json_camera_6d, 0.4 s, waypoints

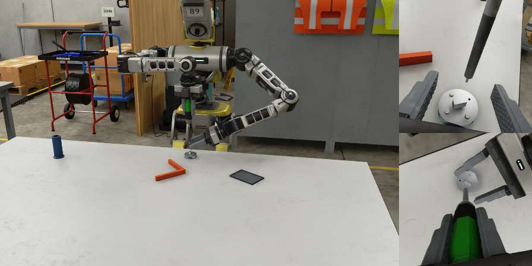R -46 -89 1737, 1 95 32, 95 9 -29, 27. L -33 48 1783, -92 39 9, -5 -32 95, 66. Base. Camera 697, -1 -94 -33
{"right": {"position": [-0.046, -0.089, 1.737], "rotation": [0.306, -0.309, 0.900, 0.952, 0.091, -0.292], "gripper": 0.027}, "left": {"position": [-0.033, 0.048, 1.783], "rotation": [-0.395, -0.864, -0.312, -0.046, -0.320, 0.946], "gripper": 0.066}, "base": [0.000, 0.000, 0.000]}

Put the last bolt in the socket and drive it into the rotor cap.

{"right": {"position": [-0.047, -0.088, 1.741], "rotation": [0.306, -0.309, 0.901, 0.952, 0.090, -0.292], "gripper": 0.000}, "left": {"position": [-0.034, 0.074, 1.792], "rotation": [-0.474, -0.827, -0.302, -0.045, -0.320, 0.947], "gripper": 0.066}, "base": [0.000, 0.000, 0.000]}
